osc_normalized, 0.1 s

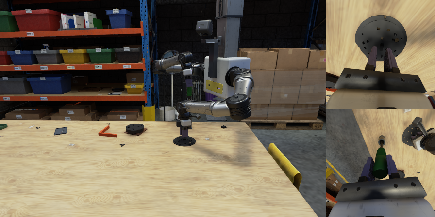R 314 51 314, -14 8 -99, 50 87 0, 30. L 435 222 48, 0 0 -100, 9 100 0, 20. Base. Camera 937 1258 583, -32 -90 -31, -94 35 -3

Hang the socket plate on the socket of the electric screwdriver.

[0.000, 0.000, 0.000, 0.000, 0.000, 0.000, 0.99, -0.001, 0.000, -0.013, 0.000, 0.000, 0.000, 0.57, 0.000, 0.000, 0.000]
